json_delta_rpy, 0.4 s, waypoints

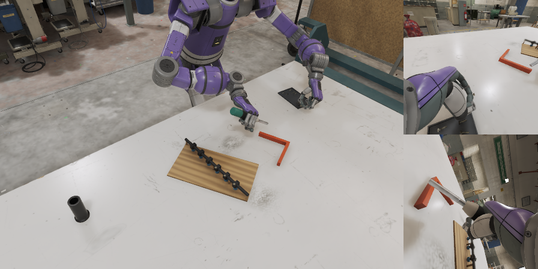R 561 -225 840, 42 -54 -73, 90 20 38, 0, tips 35 64 103, 20 37 68, 6 36 68, -10 33 62. L 527 146 788, -17 -52 -84, -99 10 14, 0, tips 18 -41 106, 19 -54 107, 7 -45 63, -10 -43 56. Base. Camera 1149 -800 1596, -61 39 -69, 53 85 1

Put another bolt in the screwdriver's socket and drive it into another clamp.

{"right": {"position": {"x": -6.8, "y": 87.2, "z": -25.7}, "rotation": {"roll": 9.9, "pitch": -1.3, "yaw": 7.7}, "thumb": {"thumb_x": -1.1, "thumb_y": 0.9, "thumb_z": -0.8}, "index": {"index_x": 1.8, "index_y": 8.1, "index_z": -12.9}, "middle": {"middle_x": 0.5, "middle_y": 7.1, "middle_z": -9.9}, "ring": {"ring_x": 0.0, "ring_y": 10.0, "ring_z": -8.0}}, "left": {"position": {"x": -14.8, "y": -58.7, "z": -3.4}, "rotation": {"roll": -8.1, "pitch": 5.3, "yaw": 5.2}, "grip": 0.01, "thumb": {"thumb_x": 0.8, "thumb_y": -3.8, "thumb_z": -1.5}, "index": {"index_x": 0.8, "index_y": 4.3, "index_z": -3.2}, "middle": {"middle_x": 0.0, "middle_y": -0.3, "middle_z": 0.6}, "ring": {"ring_x": 0.0, "ring_y": -0.1, "ring_z": 0.6}}, "base": {"forward": 0.1, "left": 0.2, "turn_left": 0.0}}
